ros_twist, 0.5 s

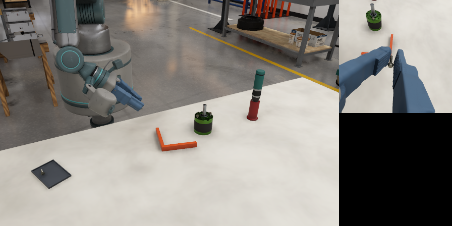R 517 13 200, 25 72 -65, 92 -38 -8, 10. Base. Camera 1274 -270 635, -77 40 -50, 46 89 1

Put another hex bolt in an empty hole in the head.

twist: {linear: {x: -0.041, y: 0.087, z: 0.037}, angular: {x: -0.41, y: -0.02, z: 0.58}}
gripper: {position: 0.007}
cmd_vel: {linear: {x: 0.000, y: 0.000}, angular: {z: 0.000}}
